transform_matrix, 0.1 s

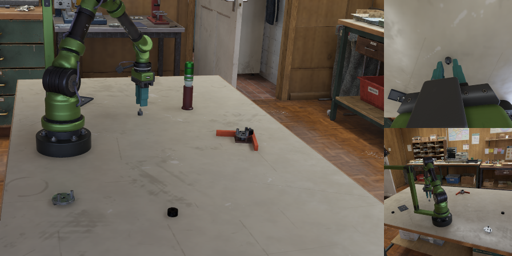R 302 285 52, 0 0 -100, 25 -97 0, 25. Camera -49 -1558 633, 27 90 -34, 96 -27 5
matrix: 0.967 0.253 -0.002 0.302 0.253 -0.967 -0.001 0.285 -0.002 0.001 -1.000 0.052; gripper: 0.025

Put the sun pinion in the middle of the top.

matrix: 0.968 0.253 -0.002 0.303 0.253 -0.968 0.000 0.285 -0.002 0.000 -1.000 0.038
